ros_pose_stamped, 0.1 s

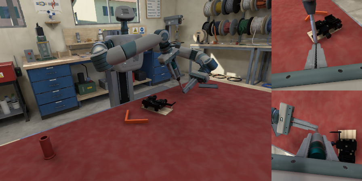R 611 14 218, 8 42 -91, 1 -91 -42, 34. L 624 78 101, -15 -82 -56, -98 18 0, 3. Base. Camera 1245 -705 481, -79 51 -35, 57 82 -7
right_pose: {position: {x: 0.6108, y: 0.0142, z: 0.2181}, orientation: {x: -0.976, y: 0.001, z: -0.039, w: 0.213}}
right_gripper: {position: 0.0336}
left_pose: {position: {x: 0.6238, y: 0.0782, z: 0.1011}, orientation: {x: 0.567, y: -0.676, z: 0.302, w: 0.361}}
left_gripper: {position: 0.0026}
base: {forward: 0.0000, left: 0.0000, turn_left: 0.000}

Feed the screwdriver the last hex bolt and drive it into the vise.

right_pose: {position: {x: 0.6124, y: 0.0167, z: 0.2182}, orientation: {x: -0.977, y: 0.000, z: -0.036, w: 0.212}}
right_gripper: {position: 0.0000}
left_pose: {position: {x: 0.6241, y: 0.0772, z: 0.1030}, orientation: {x: 0.566, y: -0.675, z: 0.305, w: 0.362}}
left_gripper: {position: 0.0004}
